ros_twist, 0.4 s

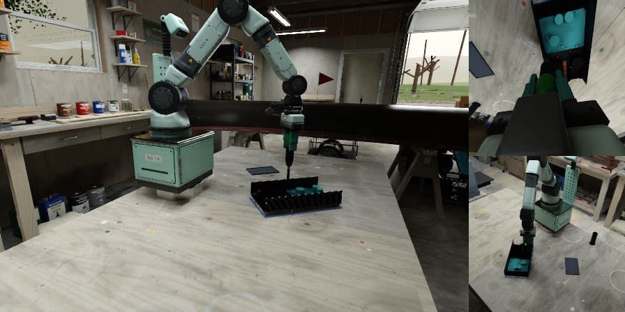R 412 152 203, 0 -1 -100, 63 -77 0, 36. Camera 613 -800 418, -40 88 -26, 91 42 1

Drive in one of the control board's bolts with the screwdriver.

twist: {linear: {x: -0.003, y: 0.005, z: 0.001}, angular: {x: 0.00, y: 0.00, z: 0.00}}
gripper: {position: 0.001}
